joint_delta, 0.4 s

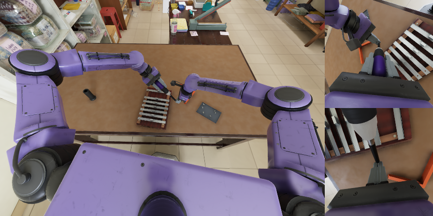R joints 91 20 64 82 -61 -60 166, 528 -18 59, 1 25 -97, 100 -5 0, 2. L joints 106 42 55 92 -23 -53 64, 536 94 170, -2 -63 -78, -51 67 -53, 31. Torso joints 757. Base. Camera 115 12 695, 47 9 -88, 19 -98 0

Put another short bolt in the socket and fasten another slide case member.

R501503502497507498491498 L499501500502497506499490 B500500500
